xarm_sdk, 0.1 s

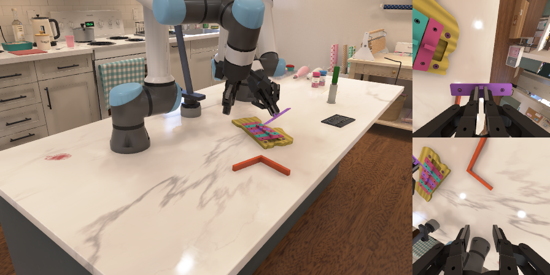R 471 -364 239, -31 22 -93, 31 -90 -31, 42. L 482 -99 155, 68 -19 -71, 73 5 68, 7. Camera 979 -1115 516, -57 72 -39, 78 62 1
right.set_servo_cartesian([470.9, -364.4, 238.9, -161.3, 11.9, 23.2])
right.set_gripper_position(415)
left.set_servo_cartesian([482.4, -98.6, 154.8, 136.0, 9.9, 84.3])
left.set_gripper_position(69)

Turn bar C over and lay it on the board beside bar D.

right.set_servo_cartesian([463.1, -377.8, 247.1, -168.7, 7.1, 25.6])
left.set_servo_cartesian([481.1, -92.5, 150.2, 141.6, 11.2, 92.4])
left.set_gripper_position(1)
